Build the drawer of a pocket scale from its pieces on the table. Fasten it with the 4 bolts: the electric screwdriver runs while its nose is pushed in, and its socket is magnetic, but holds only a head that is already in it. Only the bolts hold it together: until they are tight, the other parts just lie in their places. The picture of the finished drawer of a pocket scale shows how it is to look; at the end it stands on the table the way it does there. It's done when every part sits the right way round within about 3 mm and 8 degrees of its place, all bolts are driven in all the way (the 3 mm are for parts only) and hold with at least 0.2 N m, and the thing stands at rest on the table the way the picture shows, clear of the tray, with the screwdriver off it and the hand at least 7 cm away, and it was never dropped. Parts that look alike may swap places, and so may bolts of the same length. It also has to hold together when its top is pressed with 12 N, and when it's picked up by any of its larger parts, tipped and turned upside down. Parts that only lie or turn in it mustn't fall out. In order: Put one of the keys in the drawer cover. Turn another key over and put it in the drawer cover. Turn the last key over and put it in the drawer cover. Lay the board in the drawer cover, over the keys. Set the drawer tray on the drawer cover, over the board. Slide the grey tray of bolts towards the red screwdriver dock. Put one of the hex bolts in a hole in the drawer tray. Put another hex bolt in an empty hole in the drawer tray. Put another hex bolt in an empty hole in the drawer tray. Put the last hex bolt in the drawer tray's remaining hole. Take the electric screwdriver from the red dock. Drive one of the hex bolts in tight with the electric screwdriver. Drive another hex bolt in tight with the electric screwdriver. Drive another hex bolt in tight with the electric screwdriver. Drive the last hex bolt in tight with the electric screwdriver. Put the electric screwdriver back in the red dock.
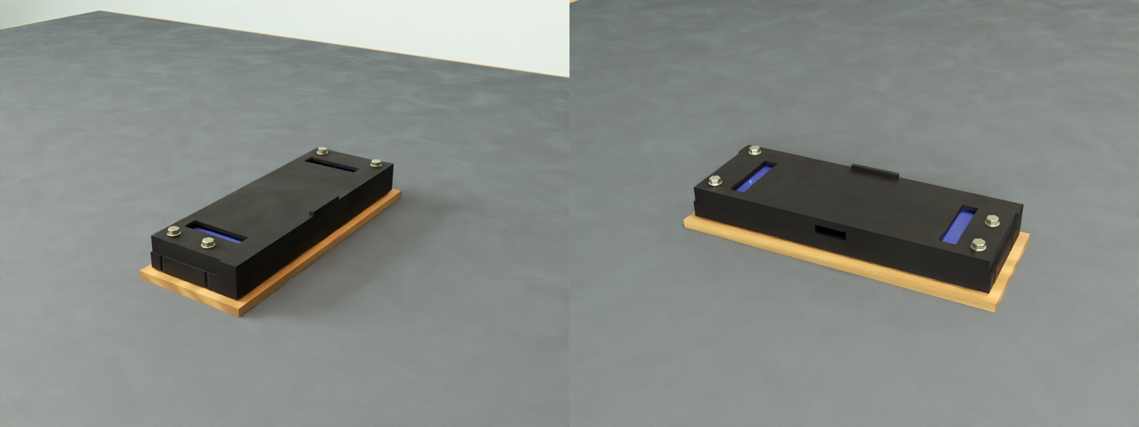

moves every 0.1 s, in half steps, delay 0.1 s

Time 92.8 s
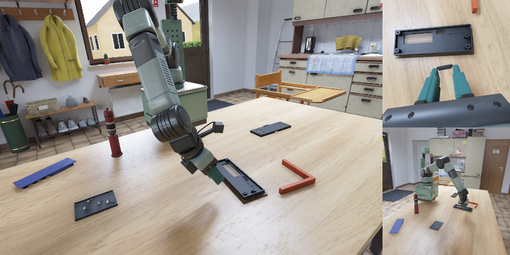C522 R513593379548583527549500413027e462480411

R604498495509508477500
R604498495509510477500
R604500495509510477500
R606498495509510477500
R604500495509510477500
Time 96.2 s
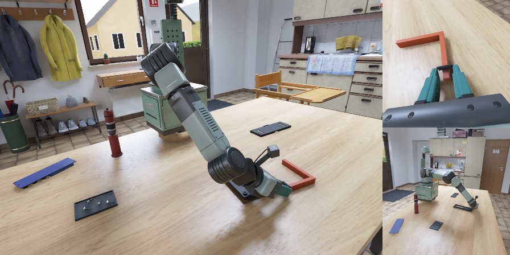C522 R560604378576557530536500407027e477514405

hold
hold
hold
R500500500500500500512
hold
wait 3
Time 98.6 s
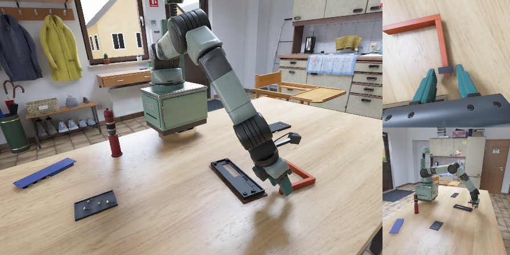C522 R559603378544588517536500407039e498492413

R498494499486500536500
R498494499486500534500
R500494500488498534500
R498496500488500536500
R498496500488500536500
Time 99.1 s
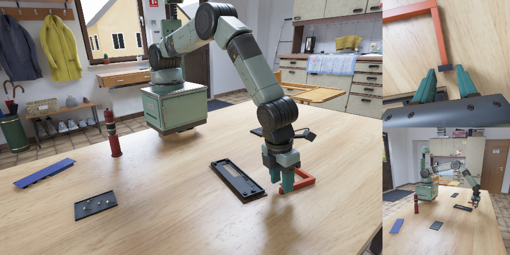C522 R558601377515599505536500407039e518487425

R500494498488500536500
R498494499488500534500
R500494502488500534500
R498494500489500531500
R500496500492500525500
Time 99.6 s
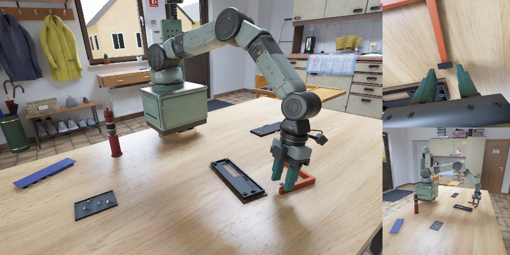C522 R558599377484599494536500407039e534493437

R500498500494500518500
R500498500495498512500
R498500500496498509500
R500500500
R500500500499500502500
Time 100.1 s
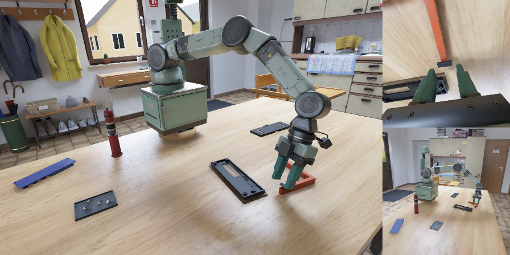C522 R558599377470595488537500407039e539498441

hold
hold
hold
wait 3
R500500500500500500497
R500504500500502500500
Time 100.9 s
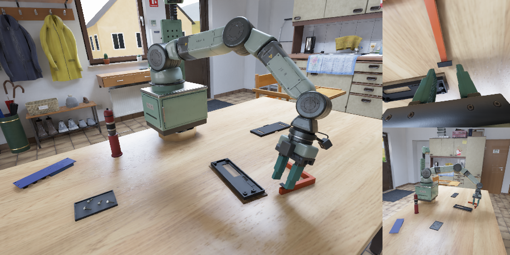C522 R558599377469594487537500407039e539498442

R498510500
R498512500500504502500
R498508500
R500506500
R500504500500500500497
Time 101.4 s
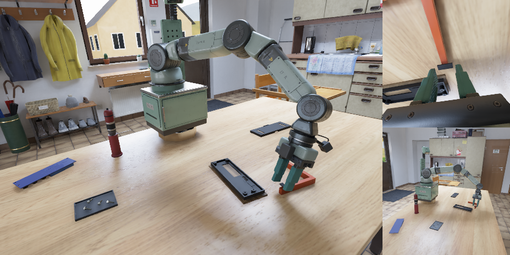C522 R557601377468594488535500406036e539501441

hold
R500500500500500500497
hold
R500500500500500500497
hold
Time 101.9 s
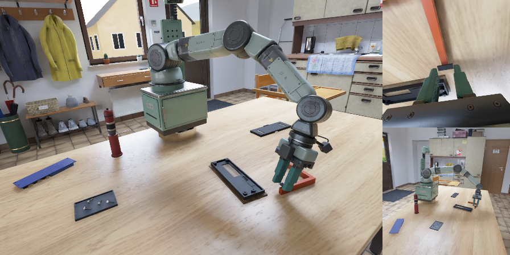C522 R557601377467594488535500406028e539501441

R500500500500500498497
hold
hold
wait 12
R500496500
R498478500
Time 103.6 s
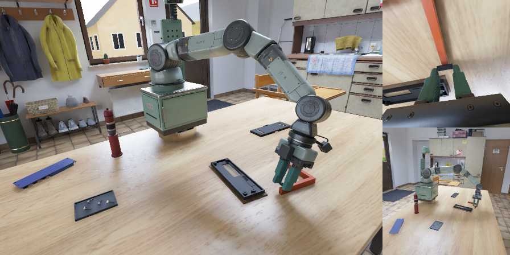C522 R557601377468594488535500406027e539500441

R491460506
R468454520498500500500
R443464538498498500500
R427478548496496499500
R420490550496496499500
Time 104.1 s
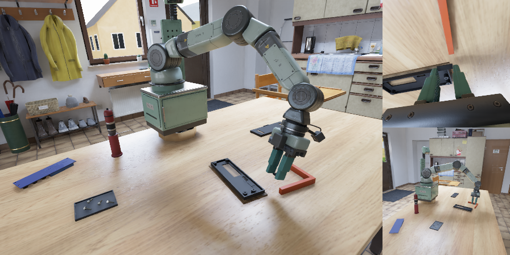C522 R551593381468594487535499406027e539488445

R423502549496498499500
R434512543496498501500
R454524530
R475530516
R489528507500500500500
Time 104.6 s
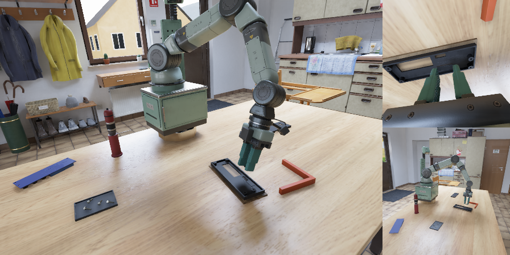C522 R533594392470594482538495408027e538476451

R497520503
R498514500
R500510500
R502508500
hold
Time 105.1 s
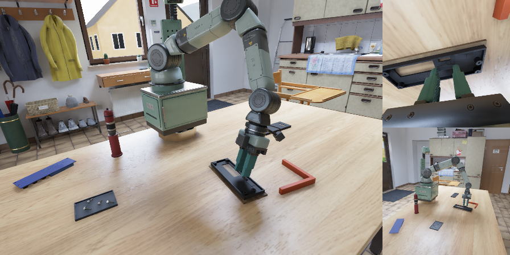C522 R532599393470594482538495408027e539479450

hold
hold
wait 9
R500502500
R500506500500500498500
R500512500501500496500
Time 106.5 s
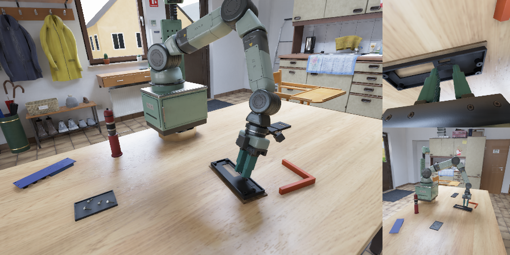C522 R532600393470594482538495408027e539479450

R500512500
R502510500501502498500
R502508500
R500506500501500498500
hold
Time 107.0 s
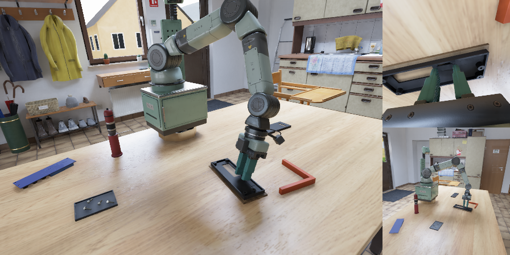C522 R532603393472594483537495407027e538480448

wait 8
R500500502
hold
hold
hold
hold
hold
hold
R500500500500500500504
hold
hold
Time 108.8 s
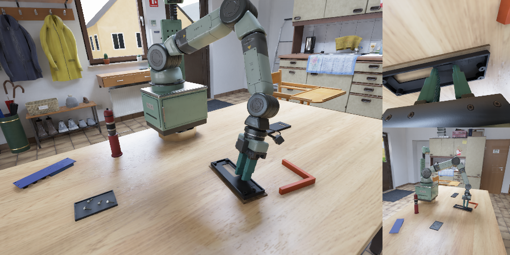C522 R532603393473595484537495407027e538480448

hold
hold
R501500498
R501500496
R501500496
hold
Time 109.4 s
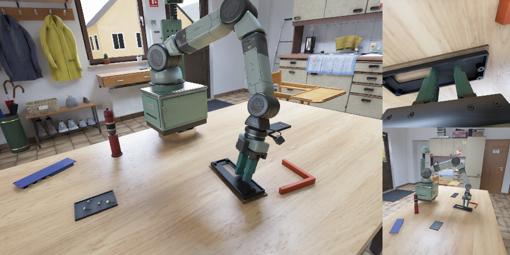C522 R533603392473595484537495407031e538480448

hold
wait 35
R498490500
R496470501
R482454500500498498500
R452452499501492498500
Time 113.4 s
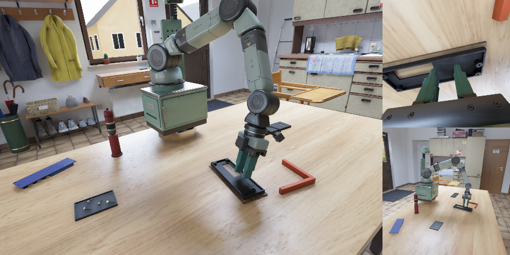C522 R532599392473595484537495407031e537478448

R424464500503488495540
R409482499504486493540
R401494497504486493540
R399498500505484495540
R399496500505484495537
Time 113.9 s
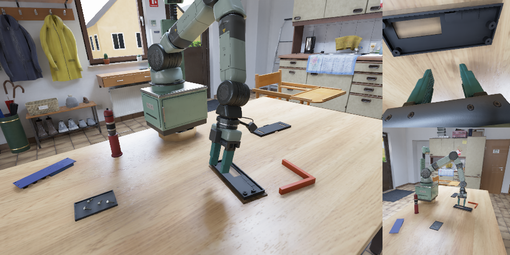C522 R511593392480597484547495412058e523465442

R400496502507484494500
R396496503507484494500
R396496503507484494500
R396498505507484494500
R399500506506484492500
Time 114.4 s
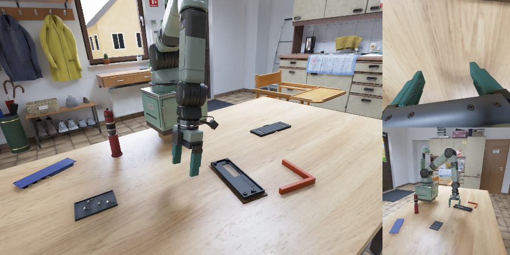C522 R484592392487598487560497420088e499459430

R397500508507482494500
R401498509507482494500
R402498511507482494500
R400498514507484494500
R397496517507484496500e376498516
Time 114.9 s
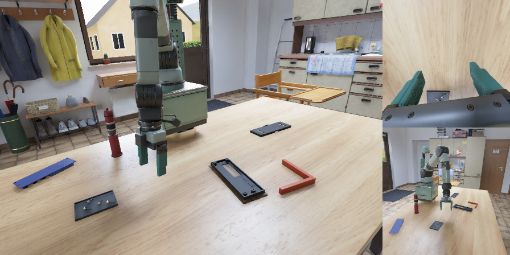C522 R458592393494599491572498430088e468456425

R398496521507486496500
R399498524505486497500
R402498528505488497500
R399498533505490497500
R399498535505490497500
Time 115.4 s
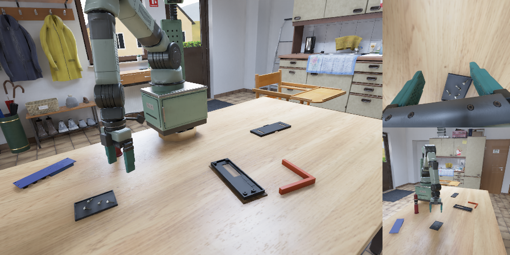C522 R432591399498600496580499440088e439456430

R400498537504490499500
R406498537502492500500
R407498539502494500500
R405496542504496499500
R407496541504496499500
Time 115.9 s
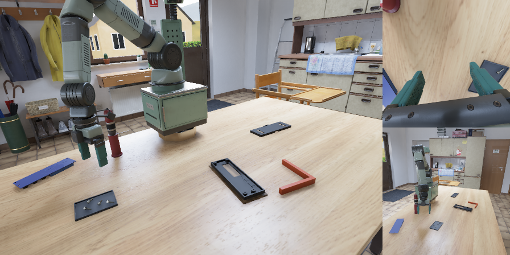C522 R407590408499600499584500446088e417458442

R404498544
R408500543500498500500
R404498546e445516563
R407498547
R407498547
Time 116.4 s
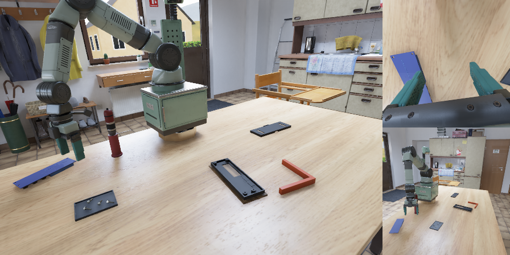C522 R382590419500600500585500448088e402461456

R416504543
R420516544
R433528537
R462538520
R483538506
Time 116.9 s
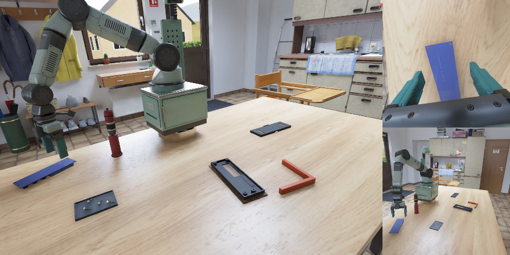C522 R362593429500600500585500447088e392468468

R494530501
R498518500
R500512500
R500510500
R500506500
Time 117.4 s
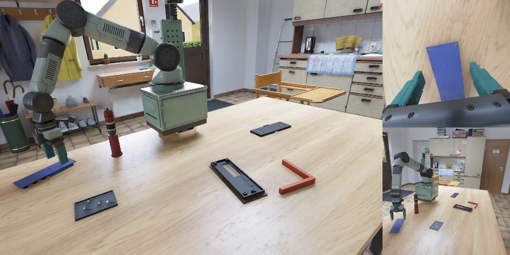C522 R360599429500600500585500448088e389474467

R500504500
hold
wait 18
R500502500500500500485
R500512500
R500522502
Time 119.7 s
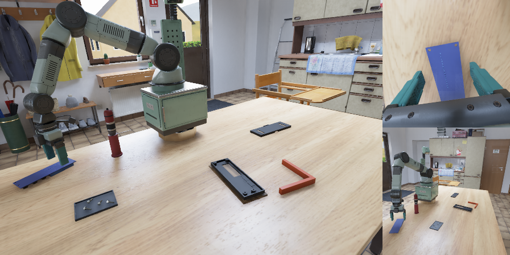C522 R360600429500600500585500447088e389475467

R502522501
R500518502
R500512500
R500508500
R500506500
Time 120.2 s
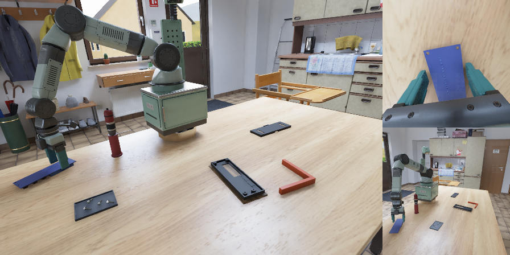C522 R360605430500600500585500447073e388478465

R500504500
hold
R500500500500500500460
R500500500500500500460
R500500500500500500460
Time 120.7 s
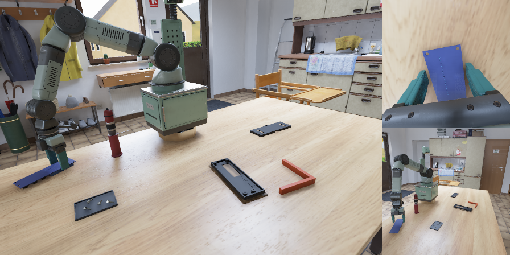C522 R360606430500600500585500447073e388478465

R500500500500500500460
R500500500500500500490
R500500500500500500490
R500500500500500500490
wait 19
R502484500
R503462497
R519442487500498500500e517456510
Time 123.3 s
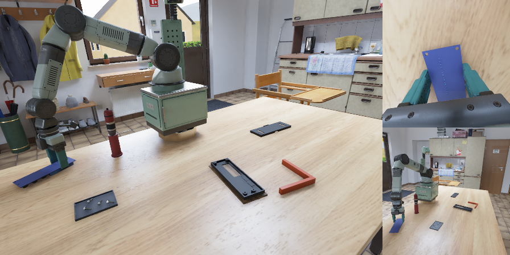C522 R361604430500600500585500448062e388478465

R541436474500494498500
R565452462500488498500
R581478452500486500500
R592492445500486500500
R588494448500486500500
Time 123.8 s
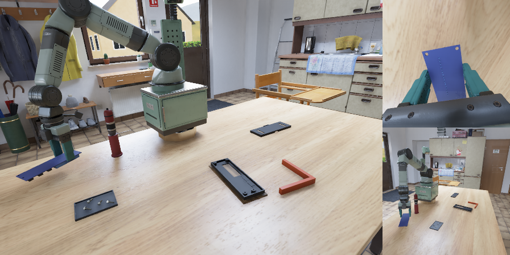C522 R376593421500600500589500455062e395466462

R589496450500486500500
R593496449500484500500
R593496453500484500500
R594496457500484498500
R597496458500484498500e549490455
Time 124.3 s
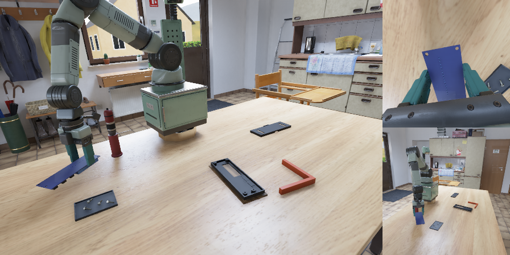C522 R400592409500600500595500467062e408462448

R595496460500486500500
R598498464500484500500
R599498468500484500500
R603498473500484500500e559492463
R601496476498484500500
